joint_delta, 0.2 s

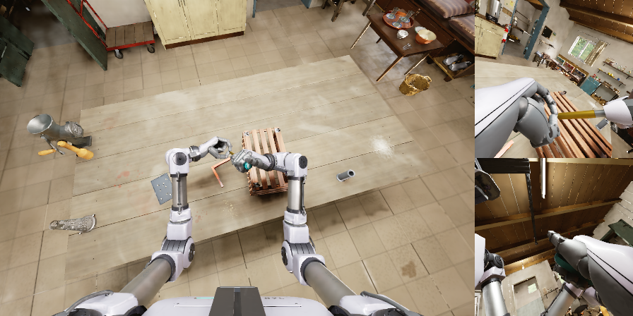R joints 6 -4 105 118 -92 -10, 342 10 392, -68 73 7, 56 46 69, 0, tips 65 97 79, 21 36 76, 5 33 70, -11 32 67, -28 44 74. L joints 7 -4 106 57 -78 15, 483 28 243, -24 -87 -42, -96 26 1, 0, tips 15 -41 108, 21 -52 109, 5 -44 68, -12 -41 60, -27 -39 55. Torso joints 702. Base. Head 0 69. Camera 216 0 869, 36 0 -93, 0 -100 0

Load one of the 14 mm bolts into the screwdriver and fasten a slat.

R475497512510544475501t500499501i500501494m500503494r500502495l500501497 L468498516512561498500t501498499i500503498m500500500r500500500l500500500
